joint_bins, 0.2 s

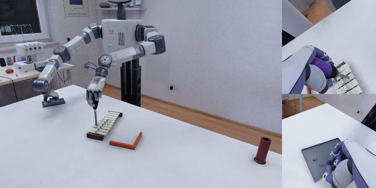R joints 63 21 -86 36 76 -108 -155, 540 -336 16, -1 -32 -95, -100 3 0, 2, tips 17 35 106, 19 60 108, 7 43 74, -10 40 66, -21 39 60. L joints 85 30 -100 77 56 -55 61, 701 149 173, -1 0 -100, -100 -1 1, 27, tips 14 -23 124, 24 -65 125, 6 -65 125, -10 -44 56, -22 -42 51. Torso joints 730. Base. Camera 1510 714 617, -87 -33 -38, -36 93 1

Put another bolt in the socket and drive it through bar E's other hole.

128 128 128 128 128 128 128 5 128 128 128 128 128 128 128 128 128 128 128 128 128 128 128 128 128 128 128 128 128 128 31 128 128 128 128 128 128 128 128 128 128 128 128 128 128 128 128 128 128 128
